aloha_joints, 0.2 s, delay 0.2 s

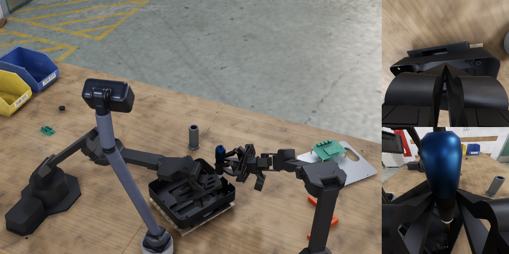R joints 37 1 127 95 54 54, 285 -93 180, -8 95 -31, 100 9 2, 29. L joints 86 46 41 -15 92 132, 149 -86 109, 25 0 -97, -70 69 -18, 0. Camera -810 -521 1282, 70 34 -63, 42 -91 -2
[1.503, 0.808, 0.718, -0.253, 1.601, 2.297, 0.00, 0.652, 0.023, 2.210, 1.666, 0.935, 0.945, 0.44]

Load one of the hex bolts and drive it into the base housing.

[1.503, 0.808, 0.718, -0.253, 1.601, 2.297, 0.00, 0.654, 0.029, 2.204, 1.668, 0.932, 0.952, 0.38]
